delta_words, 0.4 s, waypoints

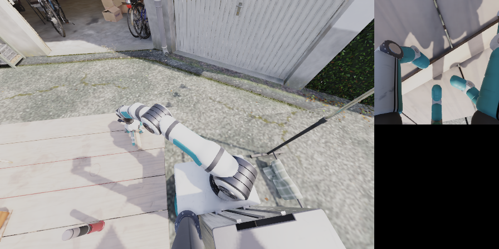R -397 876 481, 1 100 0, 94 -1 34, 46, tips 0 -31 133, 112 -36 129, 18 25 133, -18 25 133, -111 -36 131. Base. Head -8 58. Camera 1655, 0 85 53, 100 0 0

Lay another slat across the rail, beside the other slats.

R down 21 open 1t500500500i500500500m500500500r500500500l498499498 B500500500 E499500
